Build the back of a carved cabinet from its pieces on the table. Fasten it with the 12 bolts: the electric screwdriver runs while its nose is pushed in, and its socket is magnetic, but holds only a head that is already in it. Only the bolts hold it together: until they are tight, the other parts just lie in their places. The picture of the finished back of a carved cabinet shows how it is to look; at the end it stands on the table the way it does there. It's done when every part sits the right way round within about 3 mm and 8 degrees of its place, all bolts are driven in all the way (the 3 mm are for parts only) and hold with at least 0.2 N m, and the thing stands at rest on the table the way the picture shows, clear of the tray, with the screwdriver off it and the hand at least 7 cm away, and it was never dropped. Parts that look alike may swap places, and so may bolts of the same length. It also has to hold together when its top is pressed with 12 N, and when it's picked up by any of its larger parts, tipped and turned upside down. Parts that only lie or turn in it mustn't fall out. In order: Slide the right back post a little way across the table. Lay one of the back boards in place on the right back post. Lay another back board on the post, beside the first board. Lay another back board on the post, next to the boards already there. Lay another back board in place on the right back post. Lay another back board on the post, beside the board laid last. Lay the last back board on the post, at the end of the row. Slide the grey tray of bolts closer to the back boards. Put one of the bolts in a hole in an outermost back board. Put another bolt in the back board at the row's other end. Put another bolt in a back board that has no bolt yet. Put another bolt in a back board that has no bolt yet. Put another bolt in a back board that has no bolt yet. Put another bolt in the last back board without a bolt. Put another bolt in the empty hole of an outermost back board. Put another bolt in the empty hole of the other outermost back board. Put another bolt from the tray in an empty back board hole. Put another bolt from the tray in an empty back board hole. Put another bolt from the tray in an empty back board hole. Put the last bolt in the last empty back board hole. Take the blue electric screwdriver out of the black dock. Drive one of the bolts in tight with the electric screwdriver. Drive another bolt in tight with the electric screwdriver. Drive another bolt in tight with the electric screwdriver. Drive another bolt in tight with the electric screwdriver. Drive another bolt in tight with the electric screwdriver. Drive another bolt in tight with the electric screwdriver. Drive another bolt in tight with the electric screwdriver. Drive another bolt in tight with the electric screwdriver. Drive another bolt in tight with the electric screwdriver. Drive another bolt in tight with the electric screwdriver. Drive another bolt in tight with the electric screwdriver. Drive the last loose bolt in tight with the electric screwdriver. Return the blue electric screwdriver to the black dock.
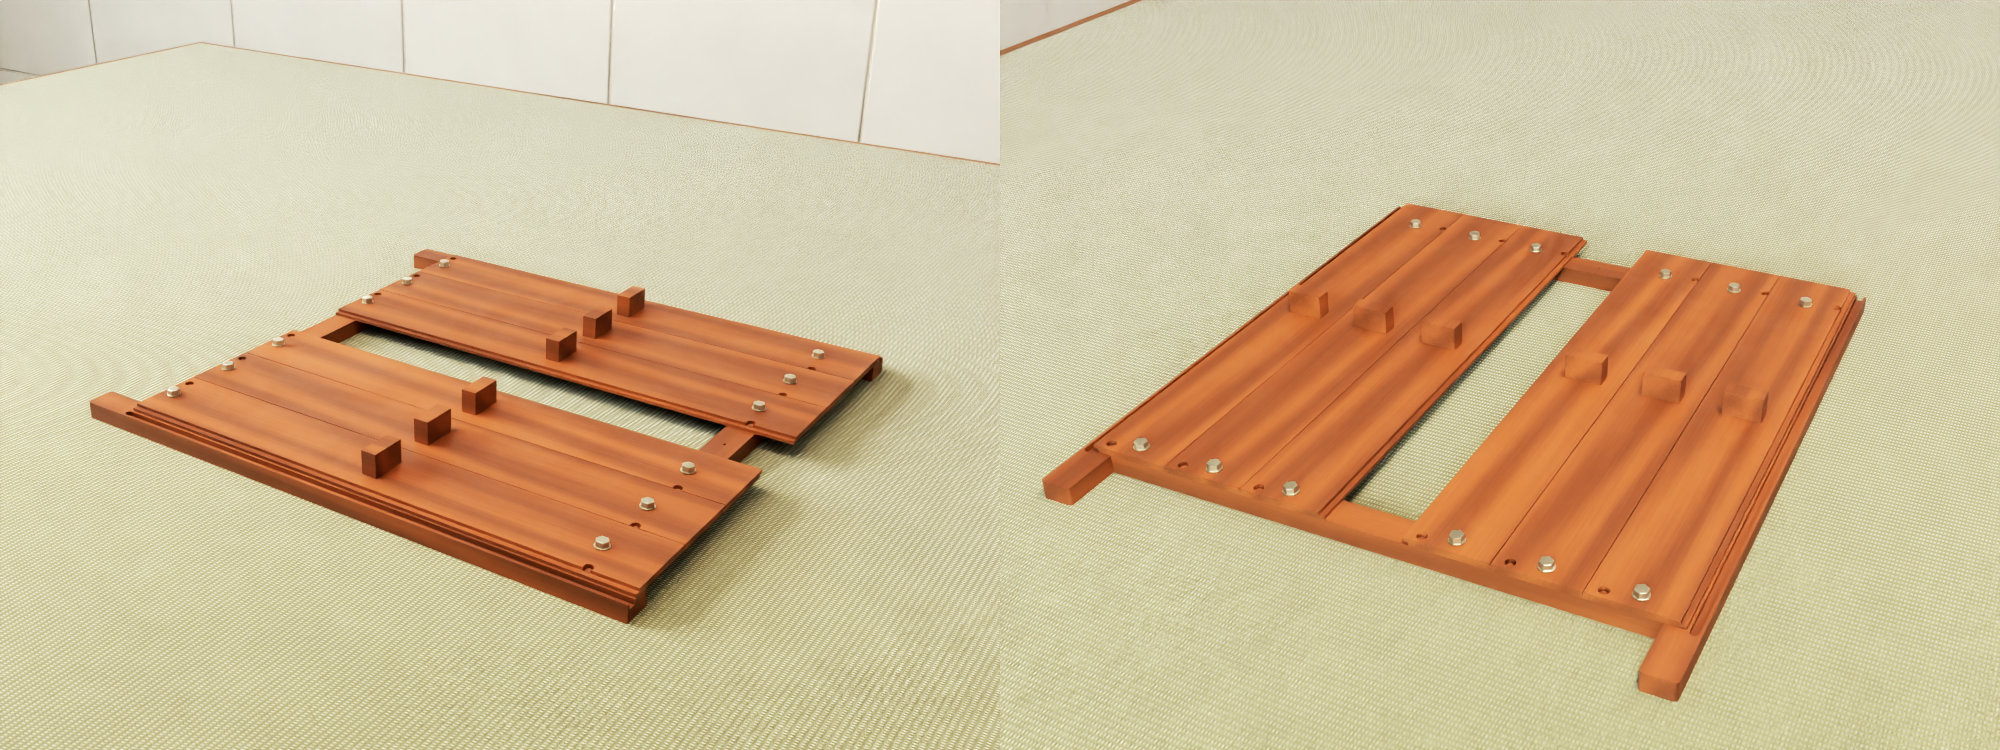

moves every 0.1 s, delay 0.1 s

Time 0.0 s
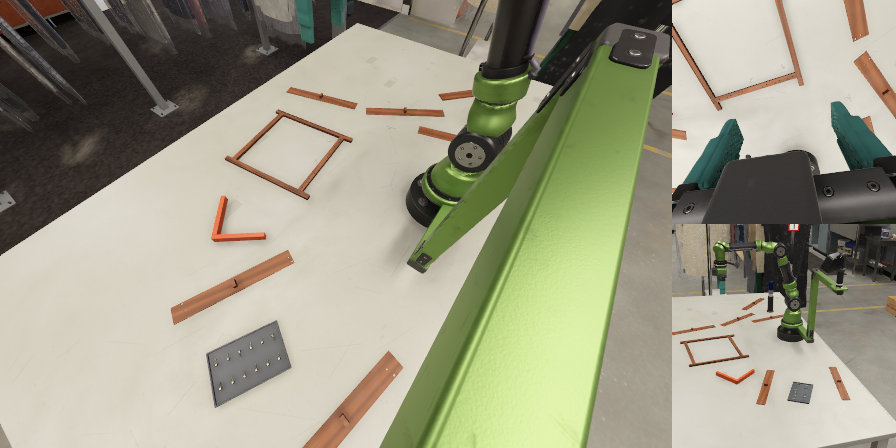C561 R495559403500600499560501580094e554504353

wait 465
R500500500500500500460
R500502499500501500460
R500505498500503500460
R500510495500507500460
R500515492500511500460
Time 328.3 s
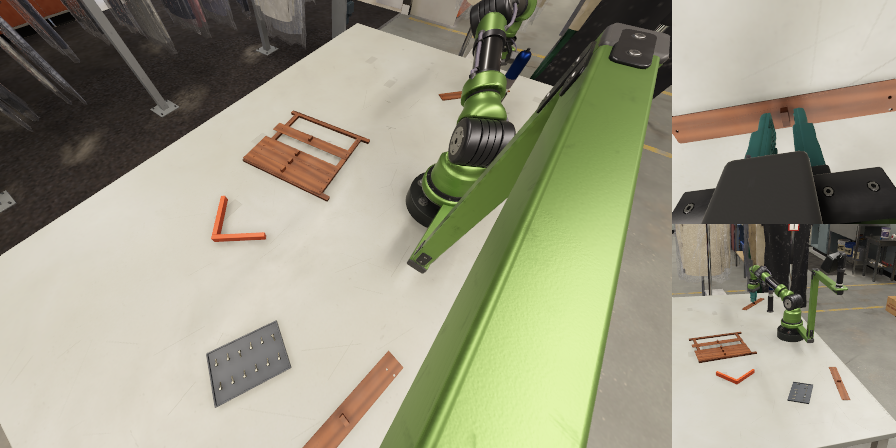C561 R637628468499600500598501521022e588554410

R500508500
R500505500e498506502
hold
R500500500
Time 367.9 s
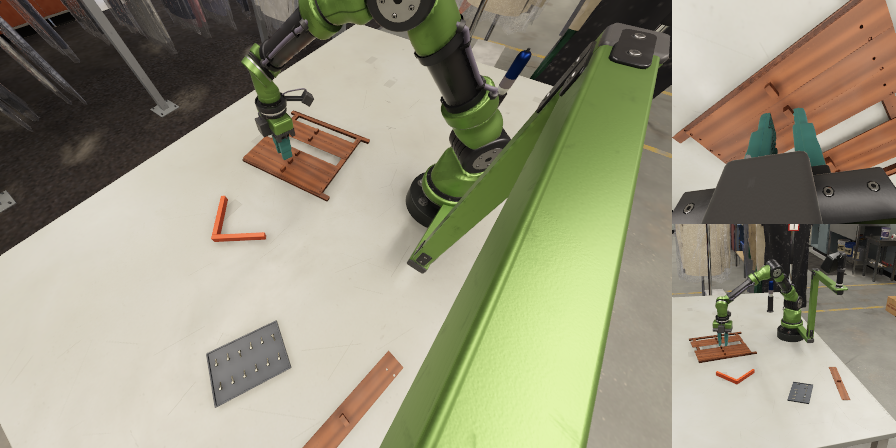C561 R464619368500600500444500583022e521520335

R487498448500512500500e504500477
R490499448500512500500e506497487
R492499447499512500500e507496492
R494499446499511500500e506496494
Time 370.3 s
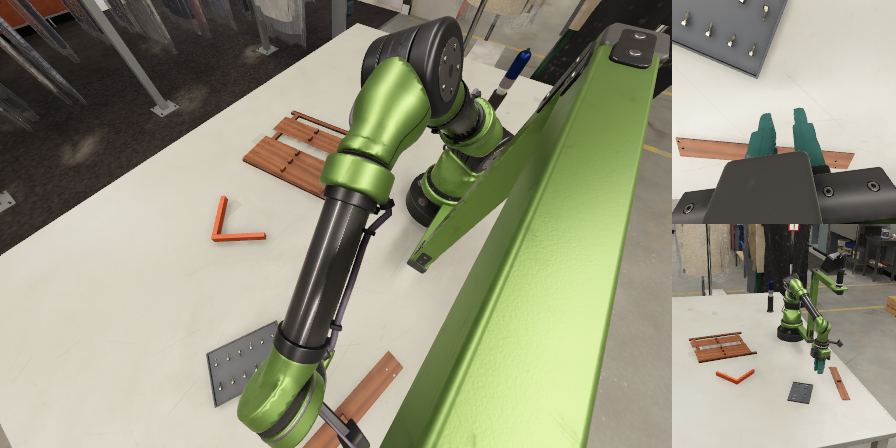C561 R493619239501600501552499585022e520530306

R528504465499518500500e484532488
R523503470499515501500e484534489
R517502478500512501500e487531491
R511501487500508500500e491524494
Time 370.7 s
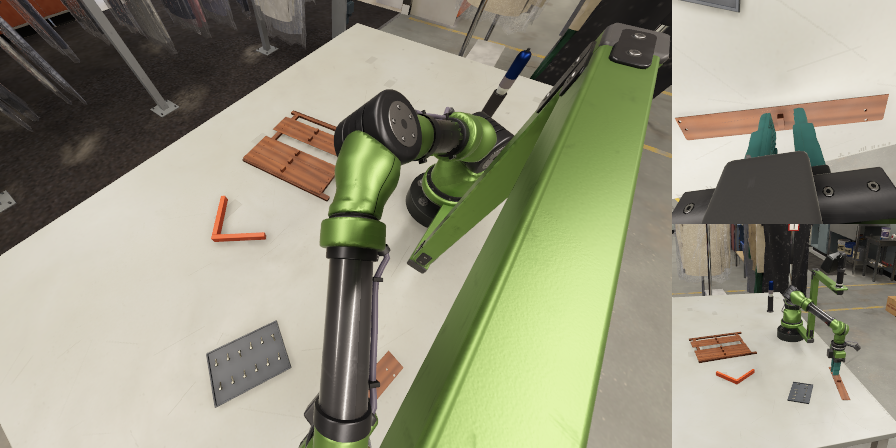C561 R505621225500600501571499570022e514544300

R505500493499504500500
hold
R500500500500500500500
hold
R500500500
hold
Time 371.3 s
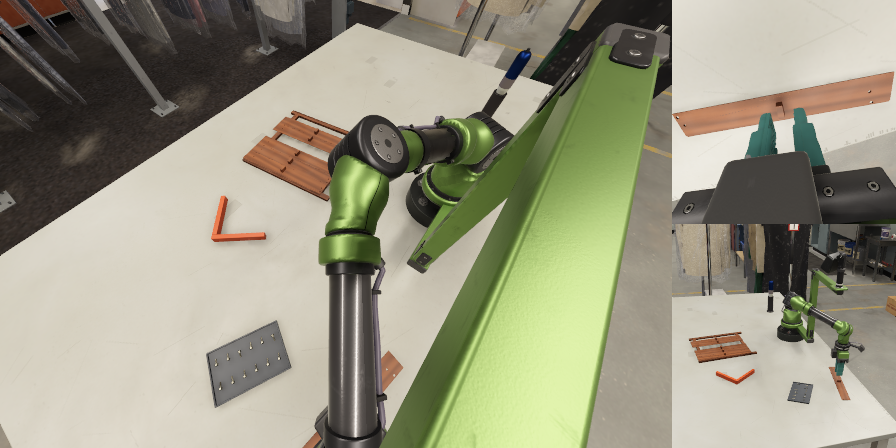C561 R507621222501600501575499566022e512550298

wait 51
R500501500e498504501
R500504499
R500509498e496511498
R500515496e494519497
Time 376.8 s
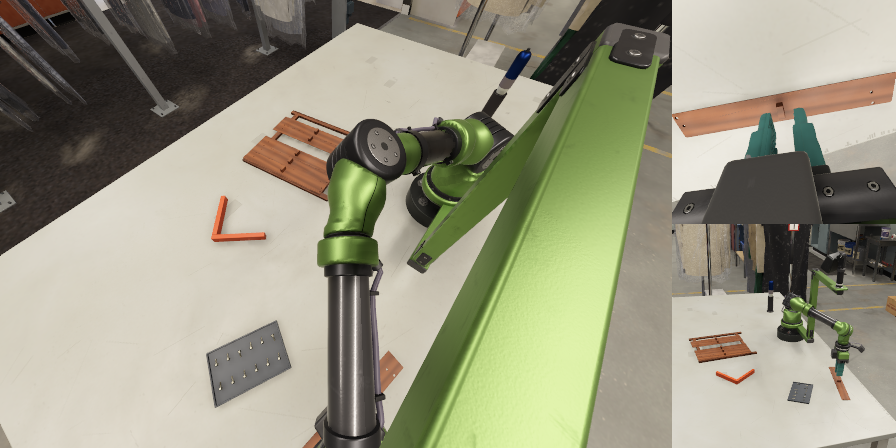C561 R507622222501600501575499566022e511551298

R499520495e493524497
R499519496
R501514498500499500500e497514498
R500509499
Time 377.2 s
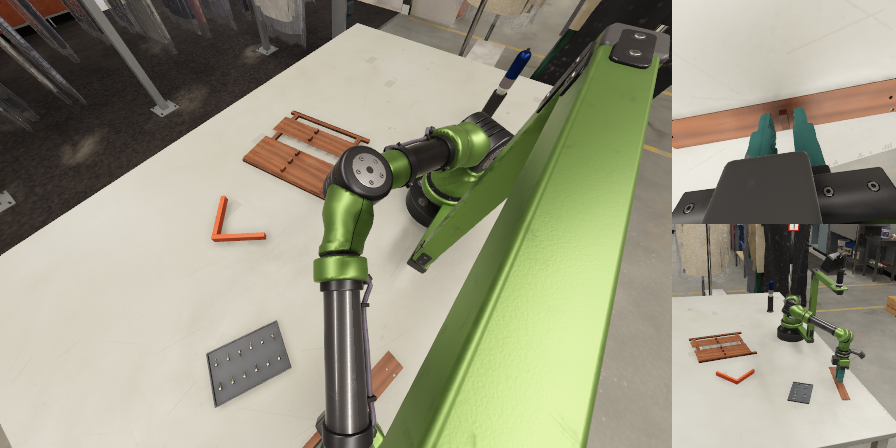C561 R506629221501600501575499566022e509559297

R500506500
hold
hold
R500500500
R500500500500500500478
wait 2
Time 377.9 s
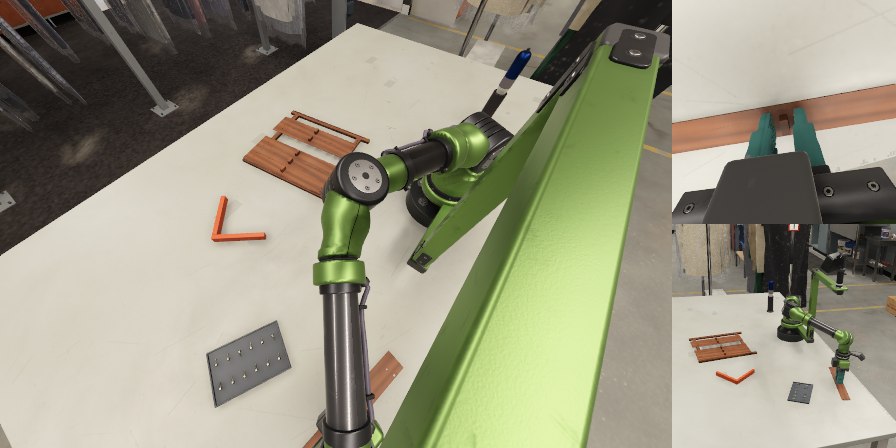C561 R507632220501600501575499567022e508562297

hold
hold
hold
hold
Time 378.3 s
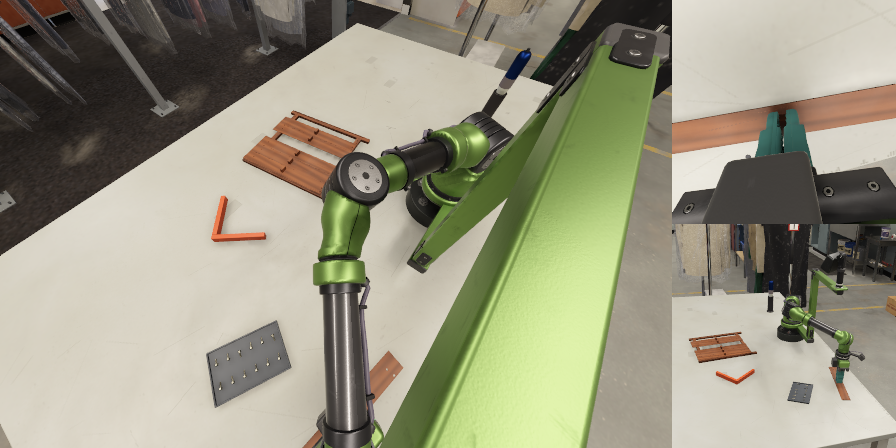C561 R507632220500600501575499567007e508562297

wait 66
R500499500
R500495500
R500489501
R499481503500499500500
R497478508500497500500
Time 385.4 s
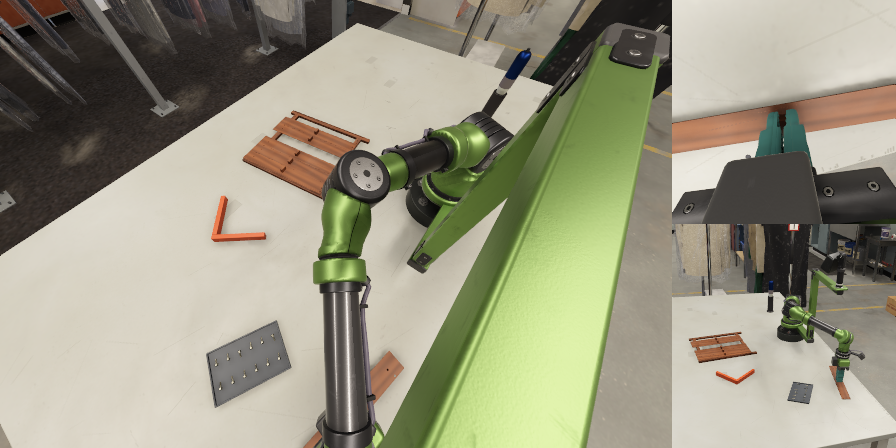C561 R507629221501600501575499567007e509560297

R494479518500493500500e493487519
R490485529500489500500
R485492539500486500500
R483498546501484500500
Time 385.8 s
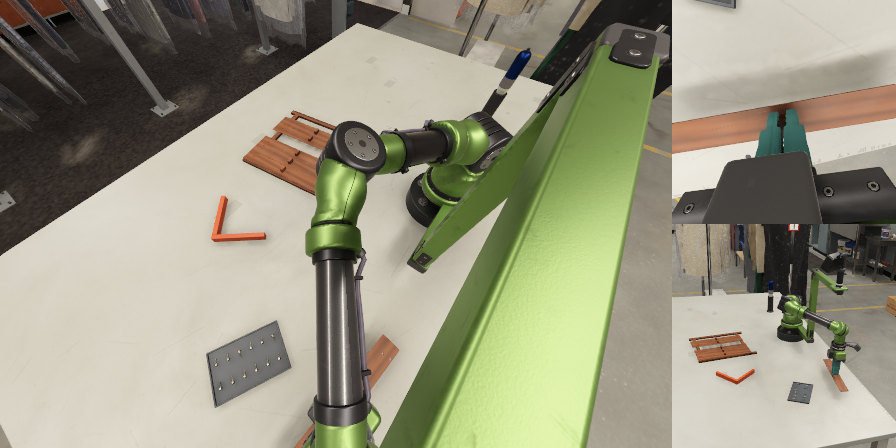C561 R504621228500600500568500574007e506554305

R483500550501483500500e488493547
R482500551500482499500
R481500551500483499500
R481500551501484500500
